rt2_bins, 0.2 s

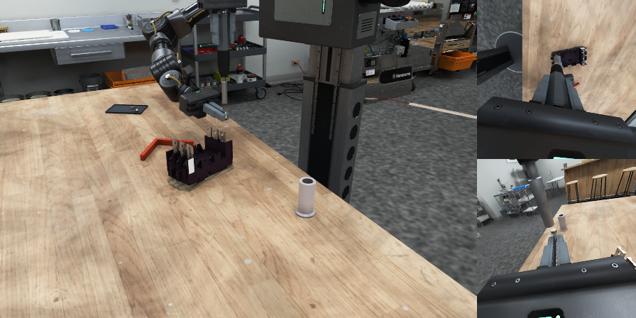R 516 23 169, 1 98 -20, 100 -1 0, 5. L 514 27 371, 0 0 -100, 92 -38 0, 29. Base. Camera 1236 738 540, -66 -61 -44, -67 74 -1

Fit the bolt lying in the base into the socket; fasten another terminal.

0 127 136 128 131 128 118 255 128 136 128 128 128 128 255 128 128 128
